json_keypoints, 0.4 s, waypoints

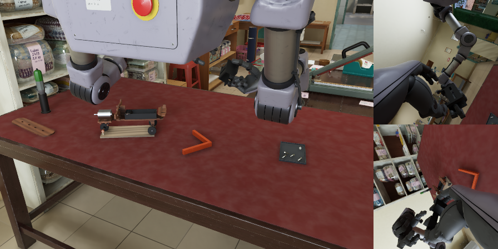R 511 15 1100, -38 81 44, 34 57 -75, 63, tips 14 9 124, 25 91 125, 5 83 124, -12 43 56, -28 40 50. L 483 88 1141, 31 -74 -59, 31 67 -68, 60, tips 15 -9 124, 24 -85 125, 5 -85 125, -11 -40 66, -27 -38 59. Base. Camera -502 -326 1391, 81 40 -43, 44 -90 -1
{"right": {"points": [556.9, -82.3, 1046.6, 497.2, -8.6, 1131.1, 525.5, 38.7, 1068.9], "thumb": [14.5, 9.2, 123.6], "index": [24.5, 91.1, 125.0], "middle": [5.0, 83.5, 124.4], "ring": [-11.8, 43.3, 55.6], "little": [-27.8, 40.2, 50.5]}, "left": {"points": [445.4, 177.6, 1211.6, 495.5, 115.1, 1113.6, 470.9, 61.5, 1168.1], "thumb": [15.4, -9.3, 124.2], "index": [23.9, -84.6, 125.2], "middle": [5.0, -84.6, 125.0], "ring": [-11.3, -40.0, 65.7], "little": [-27.1, -37.8, 59.2]}, "base": [0.0, 0.0, 0.000]}

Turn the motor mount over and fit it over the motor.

{"right": {"points": [560.6, -47.4, 1052.8, 511.9, 23.0, 1143.3, 531.9, 66.2, 1095.3], "thumb": [17.1, 29.9, 121.7], "index": [23.6, 77.2, 125.6], "middle": [5.0, 77.7, 123.5], "ring": [-11.6, 43.4, 55.6], "little": [-27.5, 39.9, 50.6]}, "left": {"points": [445.3, 177.8, 1211.6, 495.3, 115.3, 1113.5, 470.8, 61.8, 1168.0], "thumb": [15.4, -8.9, 123.9], "index": [24.2, -84.8, 125.3], "middle": [5.0, -85.6, 125.1], "ring": [-11.4, -39.9, 65.2], "little": [-27.1, -37.8, 59.3]}}
